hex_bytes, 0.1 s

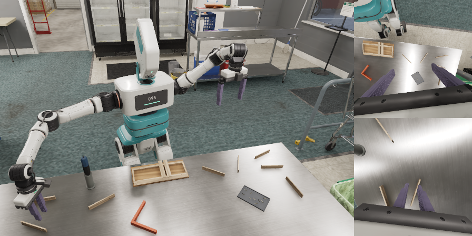R -577 943 635, 2 100 0, -12 0 -99, 31. L 286 577 1058, 0 100 0, 88 0 48, 128. Base. Camera 1035, 2 55 83, 100 -3 0

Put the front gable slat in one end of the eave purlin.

75582C84D7F67F6885C28800800800800800800000800800800
